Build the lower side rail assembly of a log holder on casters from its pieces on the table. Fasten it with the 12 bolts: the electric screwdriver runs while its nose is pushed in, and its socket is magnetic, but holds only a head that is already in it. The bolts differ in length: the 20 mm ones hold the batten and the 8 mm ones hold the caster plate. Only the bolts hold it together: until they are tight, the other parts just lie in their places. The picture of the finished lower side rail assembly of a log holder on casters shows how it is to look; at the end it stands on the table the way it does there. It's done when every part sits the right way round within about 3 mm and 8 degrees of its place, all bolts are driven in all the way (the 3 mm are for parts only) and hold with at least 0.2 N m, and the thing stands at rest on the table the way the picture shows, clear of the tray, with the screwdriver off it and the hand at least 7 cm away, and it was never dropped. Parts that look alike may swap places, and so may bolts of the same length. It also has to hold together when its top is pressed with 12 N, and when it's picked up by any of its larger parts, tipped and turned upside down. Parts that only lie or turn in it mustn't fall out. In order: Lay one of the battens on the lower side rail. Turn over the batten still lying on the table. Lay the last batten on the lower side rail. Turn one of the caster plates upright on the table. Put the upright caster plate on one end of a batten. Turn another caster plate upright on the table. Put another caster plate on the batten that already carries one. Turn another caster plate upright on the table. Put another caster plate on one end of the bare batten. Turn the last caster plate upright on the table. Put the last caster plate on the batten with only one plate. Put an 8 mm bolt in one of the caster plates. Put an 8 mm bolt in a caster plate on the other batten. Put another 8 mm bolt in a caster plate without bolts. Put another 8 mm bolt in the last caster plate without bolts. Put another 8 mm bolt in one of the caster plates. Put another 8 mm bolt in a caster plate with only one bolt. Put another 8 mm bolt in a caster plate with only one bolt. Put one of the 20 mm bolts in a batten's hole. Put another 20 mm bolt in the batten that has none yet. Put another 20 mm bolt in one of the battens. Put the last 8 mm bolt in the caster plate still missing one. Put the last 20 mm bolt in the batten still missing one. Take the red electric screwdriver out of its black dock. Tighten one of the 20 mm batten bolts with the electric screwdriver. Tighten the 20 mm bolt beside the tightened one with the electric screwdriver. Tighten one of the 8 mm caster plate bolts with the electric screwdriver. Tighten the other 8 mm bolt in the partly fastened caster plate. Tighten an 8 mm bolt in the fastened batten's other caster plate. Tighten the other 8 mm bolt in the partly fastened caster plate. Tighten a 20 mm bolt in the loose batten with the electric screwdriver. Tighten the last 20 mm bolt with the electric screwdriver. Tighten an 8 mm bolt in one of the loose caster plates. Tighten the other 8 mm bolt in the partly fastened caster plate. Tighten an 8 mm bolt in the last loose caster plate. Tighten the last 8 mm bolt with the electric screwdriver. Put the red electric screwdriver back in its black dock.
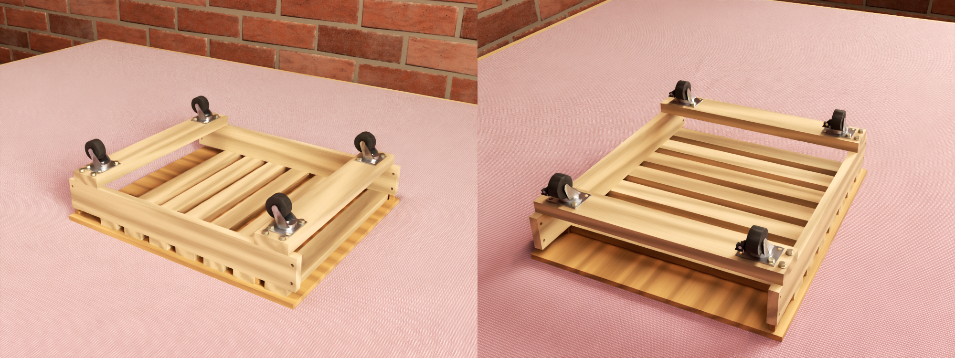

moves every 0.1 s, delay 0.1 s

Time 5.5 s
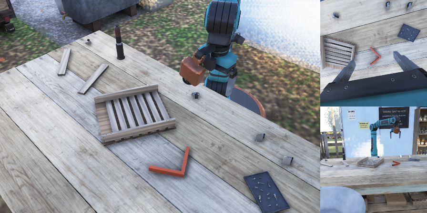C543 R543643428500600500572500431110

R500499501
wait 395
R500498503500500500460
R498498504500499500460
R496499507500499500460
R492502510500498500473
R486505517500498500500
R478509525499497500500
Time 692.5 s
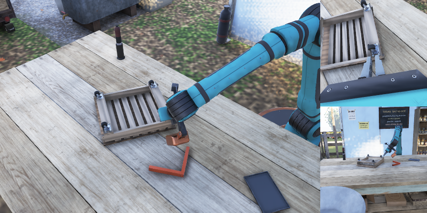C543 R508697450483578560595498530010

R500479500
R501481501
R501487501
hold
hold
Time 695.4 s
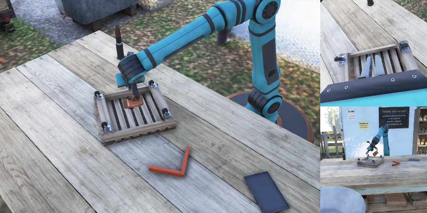C543 R465691492483578560595498530010

hold
hold
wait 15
R501497501500500500540
R501496502499500500540
R500493504497500499540
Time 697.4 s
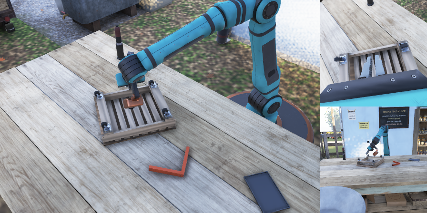C543 R465690492483578560595498530031

R500490507495500499521
R498486513494500498500
R497481522493500498500
R494477533493500498500
R491475544493500498500
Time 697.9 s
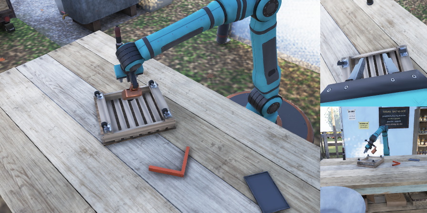C543 R464684499485584552595498531052

R489478551493500498500
R488484555492500498500
R488488556492500498500
R488490557493500498500
R487492557493500498500
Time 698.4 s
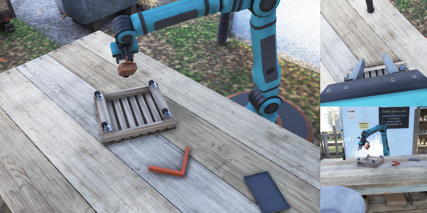C543 R458677524488591541595498531052

R487493557493500498500
R488493558493500498500
R488492558493500498500
R488492558493500498500
R488492558493500498500
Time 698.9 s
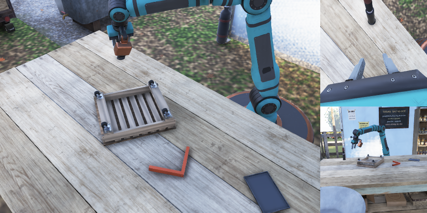C543 R452674551491595529595499531052

R488493558493500498500
R487493558493500498500
R487492557493500498500
R488491555493500498500
R491489549493500498500
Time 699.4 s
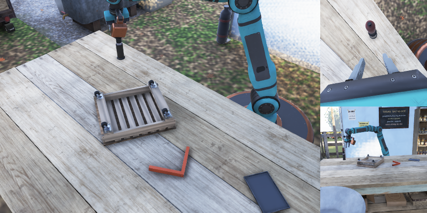C543 R446671577495598518595499532052

R493489541493500498500
R495490532493500498500
R496492524493500498500
R498494517493500498500
R498496513494500498500
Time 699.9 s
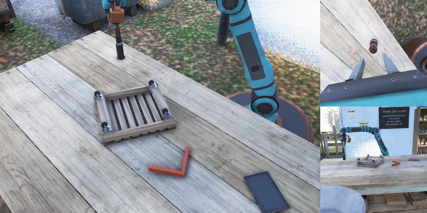C543 R443668591498600506595500532052

R499497509495500498500
R500500506496500499500
R501501503497500499500
hold
hold
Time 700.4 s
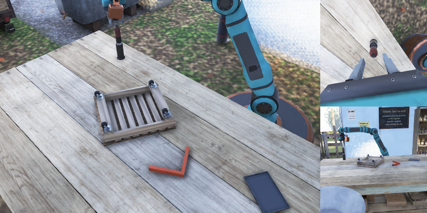C543 R442668594500600499595500532052

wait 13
R501499500
R501505500
R501513500
R501522501501500501500
R501527501
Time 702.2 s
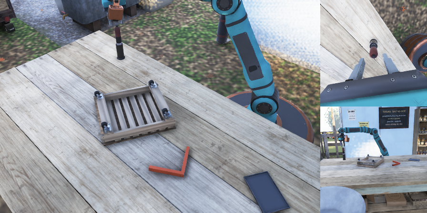C543 R442671594501600499595500532052

R501527501
R501524501
R502520501
R502516500
R502513500
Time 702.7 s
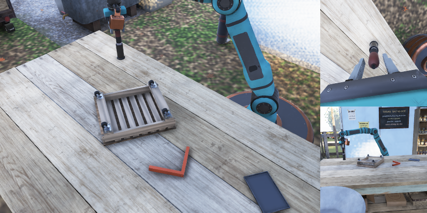C543 R442683595500600500595500532052

R501510500
R501508500
R501506500
R501505500
R501503500
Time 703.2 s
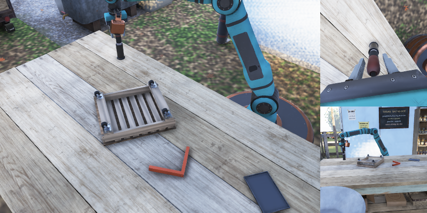C543 R442688594500600500595500532052

R501502500
R502502500
hold
R502501500
hold
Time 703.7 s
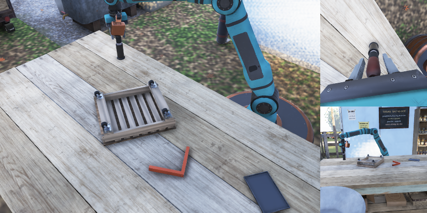C543 R442690595500600500595500532052

R501499500500500500460
R501498500500500500460
R501498500500500500462
hold
hold
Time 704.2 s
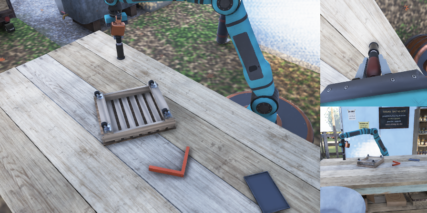C543 R442690594500600500595500532030

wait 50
R502496500
R502493500
R502486500
R501479500
R501467500
R501455499
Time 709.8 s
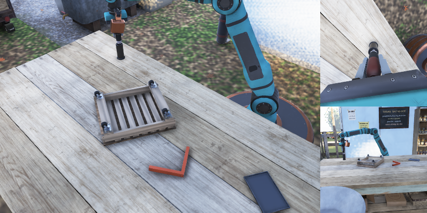C543 R442684595500600500595500532030

R503444497500502500500
R505440493500504500500
R510443483500507500500
R515451471500510500500
R521464457500513501500
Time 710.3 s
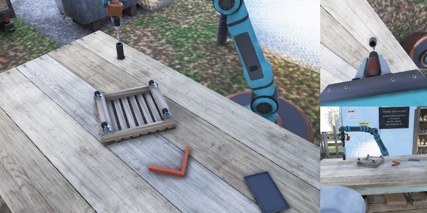C543 R445660589500600500597500524030

R525476449500514501500
R527486444500514500500
R527491443499515500500
R527495443499515500500
R527495443499515500500
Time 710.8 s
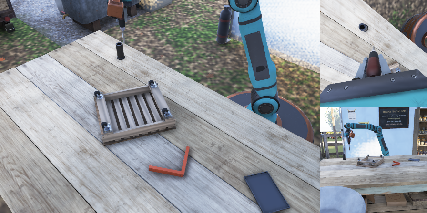C543 R456653564500600501600500501030

R528496443499514500500
R527497443499515500500
R528498443499515500500
R528498442500515500500
R528497442500514500500
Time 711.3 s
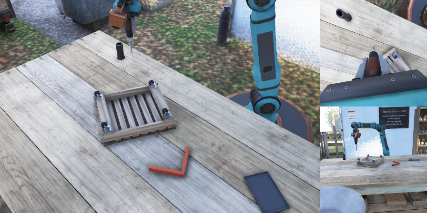C543 R468653537500600501597500477030

R528498443500514500500
R528497444499515500500
R528498443499515500500
R528497443499515500500
R528498443499515500500
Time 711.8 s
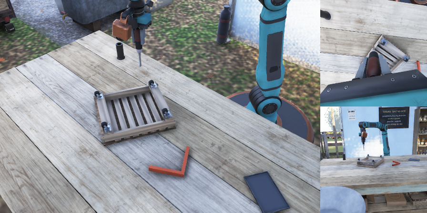C543 R480653511500600501589500455030

R528499443499515501500
R528500443499515500500
R527500443500514500500
R527501443500515500500
R527503443499515500500
